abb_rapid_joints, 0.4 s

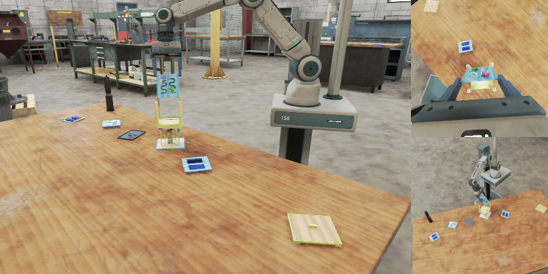R joints 72 37 1 74 29 72 -100, 351 -530 1054, 44 16 -88, 34 -94 0, 85. Torso joints 506. Base. Camera 1465 -96 1231, -91 -23 -35, -24 97 0
MoveAbsJ [71.7,36.6,0.8,74.0,29.2,72.4,-100.5], vmax, fine, tool0;
g_MoveTo 84.7;
Set_torso [505.8];
Set_base [0.0,0.0,0.0];

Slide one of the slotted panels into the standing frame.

MoveAbsJ [70.6,36.7,1.1,74.4,29.3,71.3,-99.6], vmax, fine, tool0;
g_MoveTo 81.8;
